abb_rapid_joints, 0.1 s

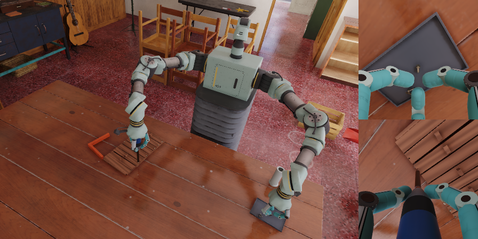R joints 103 26 -116 60 -99 94 -13, 633 -243 141, 0 -2 -100, -96 -26 1, 21, tips 0 -19 146, 17 8 146, -17 8 146. L joints 98 45 -128 64 -90 75 68, 576 430 32, 1 0 -100, 24 97 0, 14, tips 0 15 132, 13 -7 133, -13 -8 132. Torso joints 302. Base. Camera 1289 244 997, -71 -30 -64, -45 89 8
T_ROB_R: MoveAbsJ [102.5,25.8,-116.1,60.4,-99.2,94.1,-13.4], vmax, fine, tool0;
T_ROB_R: g_MoveTo 21.2;
T_ROB_R: Set_thumb [0.0,-18.6,145.6];
T_ROB_R: Set_index [16.7,8.4,145.9];
T_ROB_R: Set_middle [-16.7,7.8,145.8];
T_ROB_L: MoveAbsJ [97.6,45.0,-127.8,64.3,-90.2,74.6,67.9], vmax, fine, tool0;
T_ROB_L: g_MoveTo 13.6;
T_ROB_L: Set_thumb [0.0,14.9,132.4];
T_ROB_L: Set_index [12.9,-7.3,132.5];
T_ROB_L: Set_middle [-12.6,-7.5,132.5];
Set_torso [301.8];
Set_base [0.0,0.0,0.0];

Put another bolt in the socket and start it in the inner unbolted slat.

T_ROB_R: MoveAbsJ [102.2,25.7,-116.2,59.7,-99.1,94.0,-13.8], vmax, fine, tool0;
T_ROB_R: g_MoveTo 6.1;
T_ROB_R: Set_thumb [-1.0,0.3,135.5];
T_ROB_R: Set_index [-13.3,-6.5,124.9];
T_ROB_R: Set_middle [11.3,-6.2,125.8];
T_ROB_L: g_MoveTo 13.7;
T_ROB_L: Set_thumb [0.0,15.6,132.5];
T_ROB_L: Set_index [12.3,-7.0,132.3];
T_ROB_L: Set_middle [-12.3,-7.2,132.3];
Set_base [0.0,-0.1,0.0];
